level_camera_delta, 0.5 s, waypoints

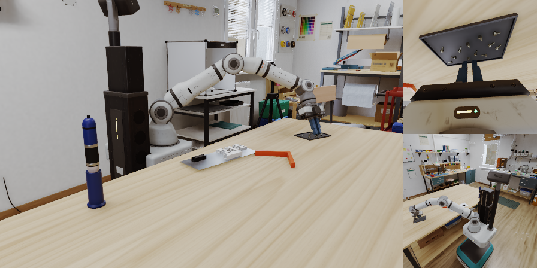R 541 358 1409, 19 87 -46, 92 0 39, 10. Base. Camera 1147, 0 25 97, 100 0 0

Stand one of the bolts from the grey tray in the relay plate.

R500510500500498500500
